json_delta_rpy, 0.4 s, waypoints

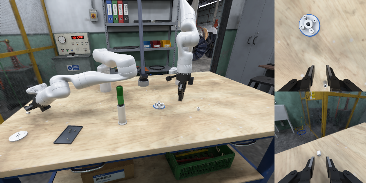R 356 -710 59, -44 -75 -49, -87 50 0, 30. L 441 138 82, 0 1 -100, -80 60 1, 30. Camera 1072 -216 415, -91 13 -40, 16 99 -2

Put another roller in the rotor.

{"right": {"position": {"x": 0.1, "y": 0.1, "z": 0.1}, "rotation": {"roll": 0.1, "pitch": 0.0, "yaw": 0.0}, "grip": 0.34}, "left": {"position": {"x": 37.0, "y": 86.5, "z": 0.2}, "rotation": {"roll": -0.5, "pitch": -0.1, "yaw": -21.6}}}
